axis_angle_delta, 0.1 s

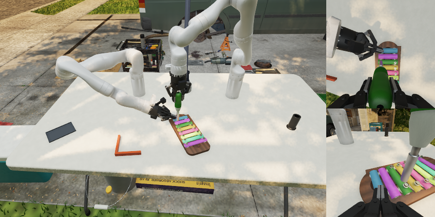R 352 -73 44, -7 89 -46, 100 8 0, 0. L 396 -41 213, 0 0 -100, -41 91 0, 36. Camera 1209 -29 790, -78 -9 -62, -9 100 -3

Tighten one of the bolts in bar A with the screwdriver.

right position: 0.1 0.0 -0.6; rotation: -0.96 0.09 -0.26 0.8
left position: 0.1 0.0 -0.7; gripper: 2.6
